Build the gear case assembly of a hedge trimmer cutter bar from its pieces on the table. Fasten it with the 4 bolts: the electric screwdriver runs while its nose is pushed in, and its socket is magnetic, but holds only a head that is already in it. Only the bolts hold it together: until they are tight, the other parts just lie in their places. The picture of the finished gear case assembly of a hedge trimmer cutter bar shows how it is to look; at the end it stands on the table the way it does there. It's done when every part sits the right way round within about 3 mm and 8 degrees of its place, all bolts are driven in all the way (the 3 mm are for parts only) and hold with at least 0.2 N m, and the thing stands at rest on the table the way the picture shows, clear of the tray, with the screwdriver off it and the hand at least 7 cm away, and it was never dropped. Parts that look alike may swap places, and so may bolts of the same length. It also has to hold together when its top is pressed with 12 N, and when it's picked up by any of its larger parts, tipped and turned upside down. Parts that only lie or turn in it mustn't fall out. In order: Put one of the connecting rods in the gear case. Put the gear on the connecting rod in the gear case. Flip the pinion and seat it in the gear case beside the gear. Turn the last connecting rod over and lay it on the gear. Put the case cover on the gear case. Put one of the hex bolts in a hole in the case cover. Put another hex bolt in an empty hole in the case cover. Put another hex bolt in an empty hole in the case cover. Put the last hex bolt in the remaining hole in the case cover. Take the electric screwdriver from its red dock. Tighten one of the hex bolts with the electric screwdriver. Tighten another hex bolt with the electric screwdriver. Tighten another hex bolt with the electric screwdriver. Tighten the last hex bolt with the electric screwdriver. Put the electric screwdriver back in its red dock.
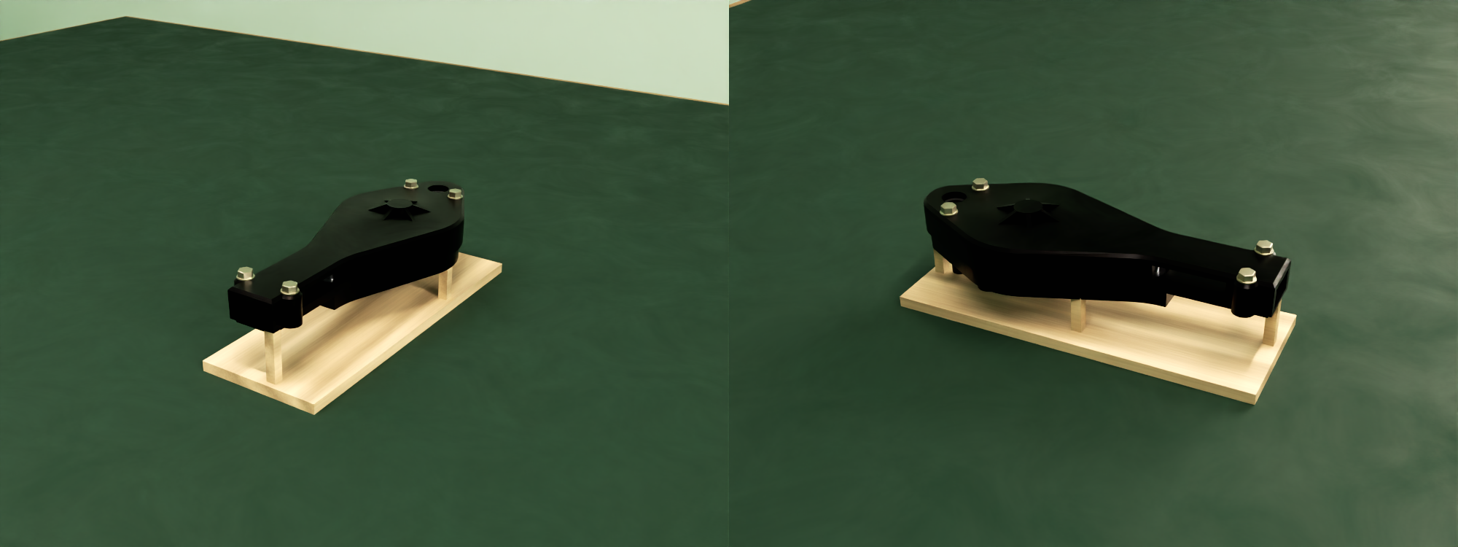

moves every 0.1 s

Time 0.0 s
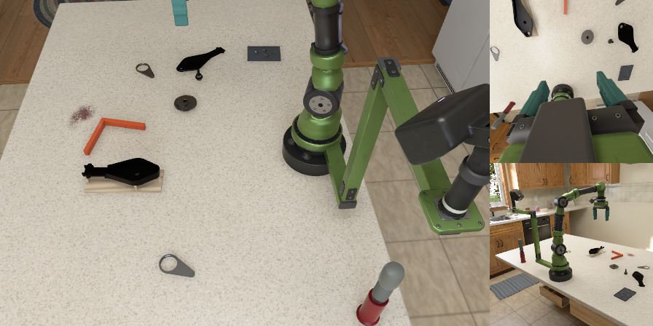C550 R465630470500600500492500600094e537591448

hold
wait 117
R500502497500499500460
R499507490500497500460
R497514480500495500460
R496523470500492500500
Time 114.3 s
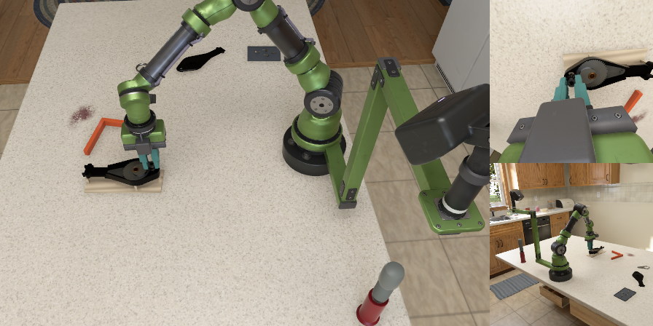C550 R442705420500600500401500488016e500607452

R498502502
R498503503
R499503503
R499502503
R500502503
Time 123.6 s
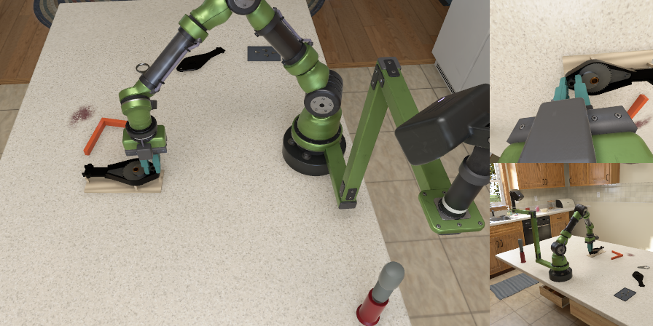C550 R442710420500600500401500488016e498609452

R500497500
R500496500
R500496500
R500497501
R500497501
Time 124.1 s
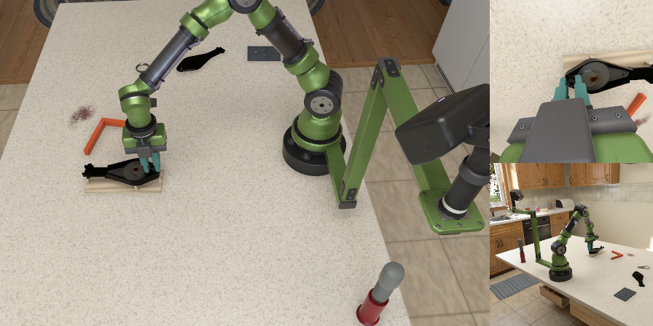C550 R443708420500600500401500488016e499608452

R500496501
R500496501
hold
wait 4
R499501500
R499503500
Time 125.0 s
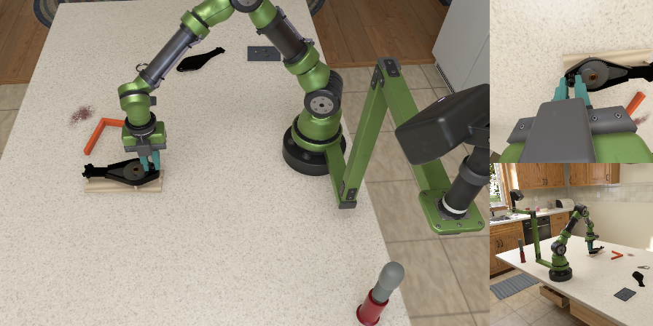C550 R443707420500600500401500488016e499608452

R500504501
R500505501
R500505501
R500504500
R500500500
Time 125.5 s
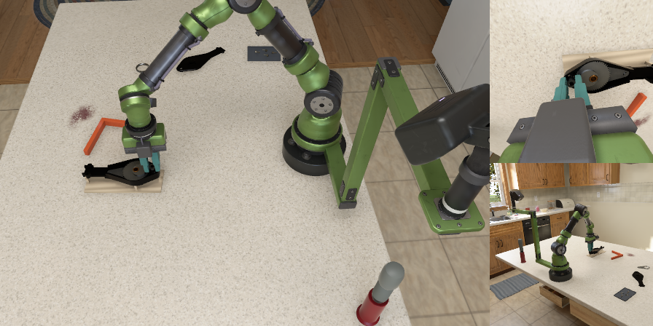C550 R442709420500600500401500489016e499608452

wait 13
R500501501
R500502501
hold
R500503501
hold
hold
R500502501
hold
R500502502
R501503502
R501503501
R501502500
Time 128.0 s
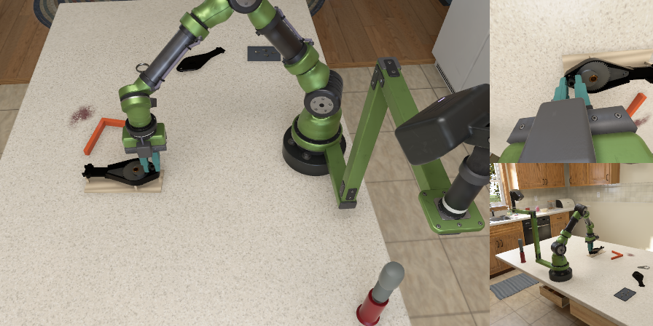C550 R442709420500600500401500488016e499608452

hold
R500503500
R499503499
R500501500
R501500501
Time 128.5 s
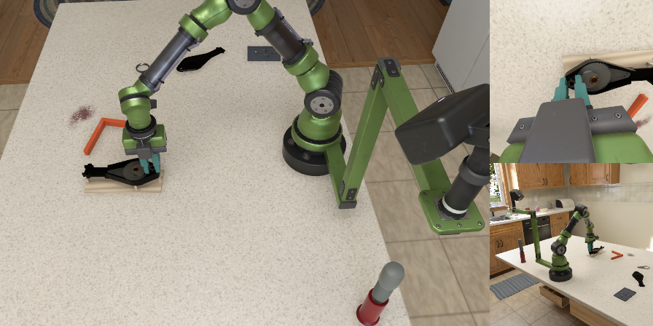C550 R442709420500600500401500488016e498609452

R501501501
R500502501
R500503500
R500503500
R500504500
hold
R501503500
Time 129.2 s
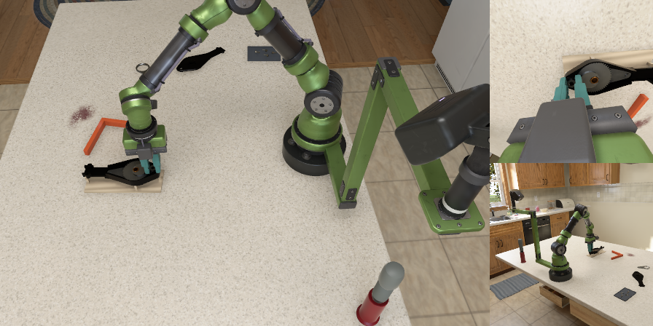C550 R442710420500600500401500489016e498609452

R501502500501500500500
hold
hold
R500500500
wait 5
R500501500
R500502500500501500500
R500502500500504500500
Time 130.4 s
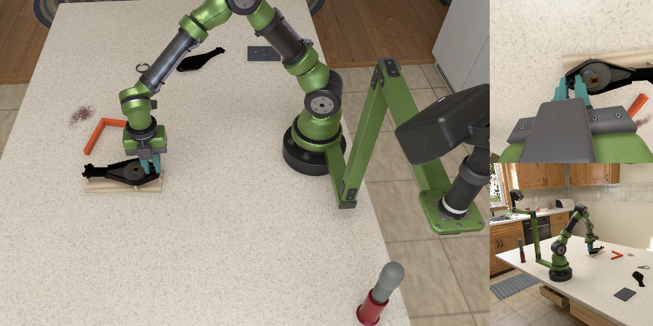C550 R442710420500600501401500489016e498609452

R500502500500507500500
R500502501500508500500
R499502501500506500500
R499502501501500500500
R500502501501494500500
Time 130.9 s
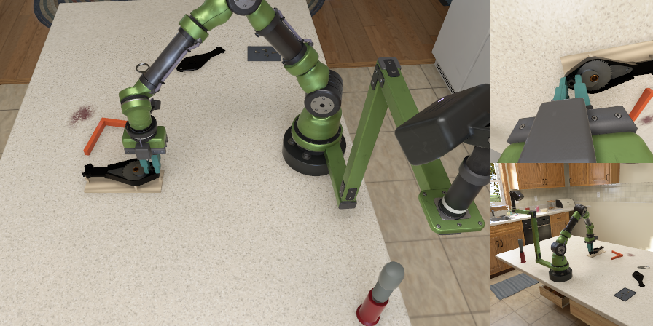C550 R442710420500600500400500498016e498608451

R500501501500490500500
R500501501500489500500
R500501501501489500500
R500501501501491500500
R499501501500498500500
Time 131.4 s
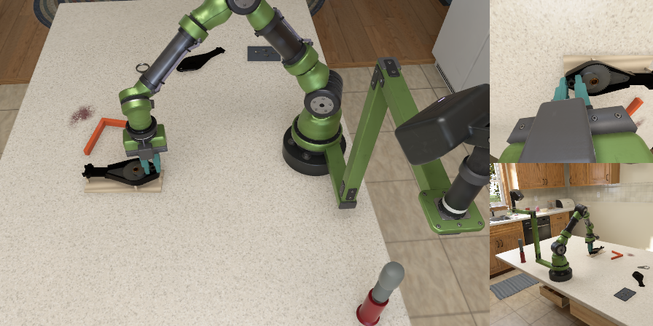C550 R442710420500600501402500480016e498609452

R499502501500505500500
R499502501500509500500
R499502501501509500500
R499502501501504501500
R499502501500500501500
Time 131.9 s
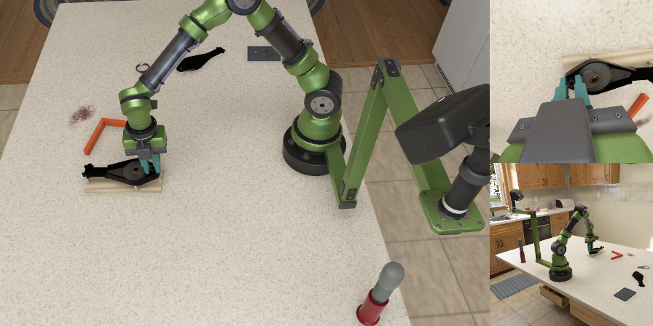C550 R442710420500600501401500490016e498608451

R499502501500499500500
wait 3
R500502501501500500515
R500502501501500500508
hold
hold
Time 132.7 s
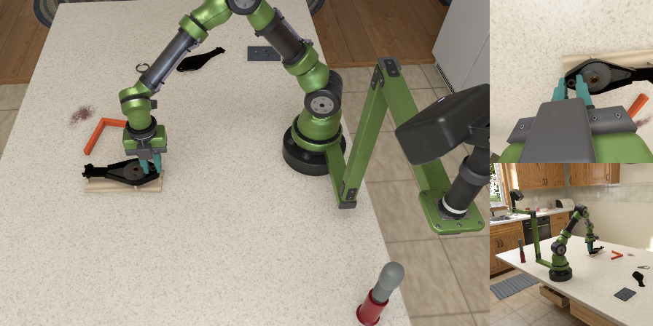C550 R443710420500600501401500489027e498608452

R498502500
hold
hold
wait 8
R500496500
R500488500
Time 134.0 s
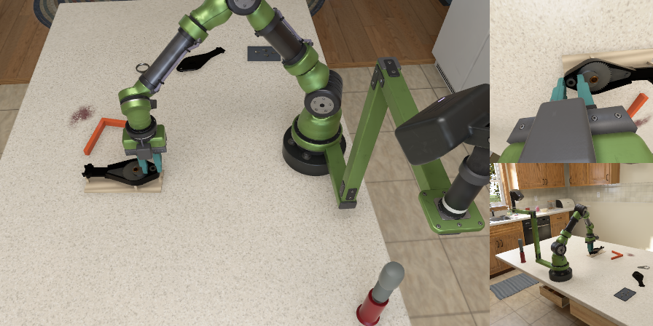C550 R442709420500600501401500489024e498608451

R499483499
R500483499
R500488500
R500495500
hold
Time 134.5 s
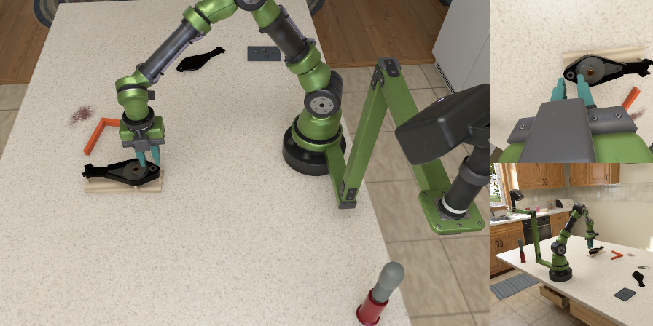C550 R442703420500600501401500489024e501606451

hold
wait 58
R500503500
R501511500
R501515500
R500511500
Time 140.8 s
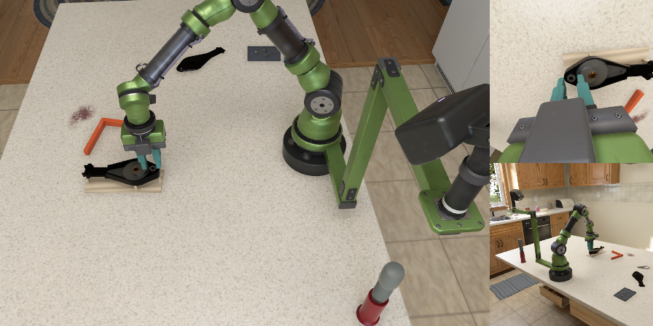C550 R442706420500600501401500489024e500607451

R500506501
R500504501
R501504500
R501504500
R500503500
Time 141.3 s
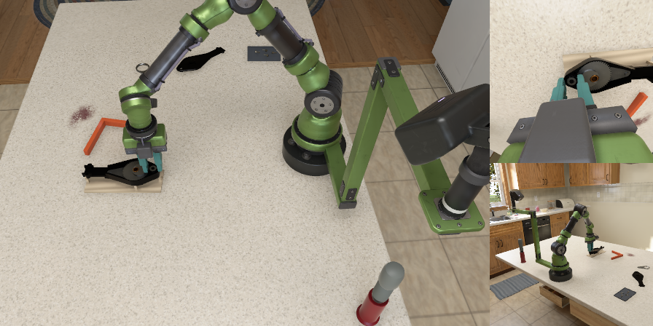C550 R443709420500600501401500489024e499608451

hold
hold
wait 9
R501500500500500500476
hold
hold
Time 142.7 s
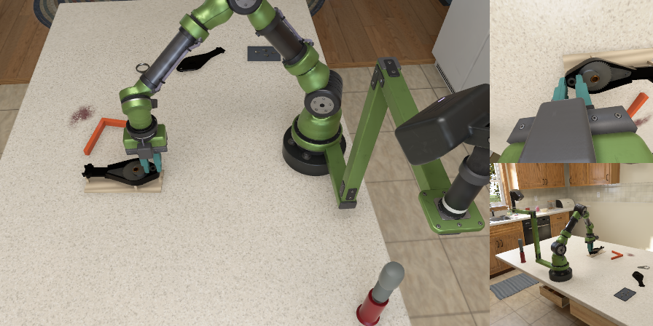C550 R443709420500600501401500489017e499608451

hold
R500500500
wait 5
R500499500
R501499500
hold
R501499500
hold
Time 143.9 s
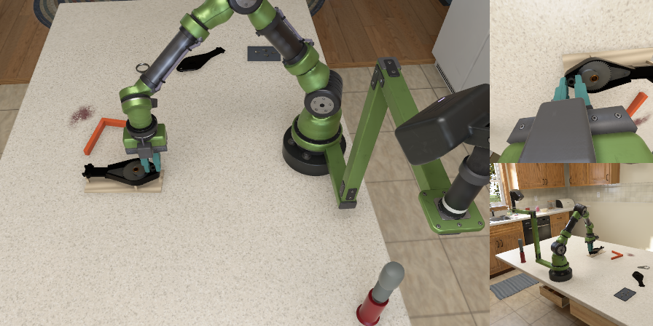C550 R443709420500600501401500489016e499608451

hold
R501500500
R501501500
R501503499
R500504499
R500504500
hold
